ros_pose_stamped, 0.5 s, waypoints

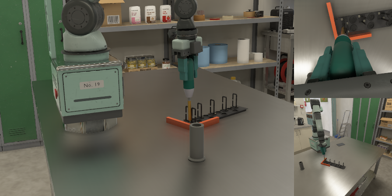R 313 -160 180, 4 2 -100, 92 38 5, 36. Camera -204 -1332 449, 29 92 -26, 95 -31 -3
pose: {position: {x: 0.3131, y: -0.1602, z: 0.1797}, orientation: {x: 0.555, y: 0.831, z: 0.021, w: 0.013}}
gripper: {position: 0.0358}

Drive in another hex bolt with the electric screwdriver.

pose: {position: {x: 0.3113, y: -0.1638, z: 0.1833}, orientation: {x: 0.555, y: 0.831, z: 0.021, w: 0.013}}
gripper: {position: 0.0257}
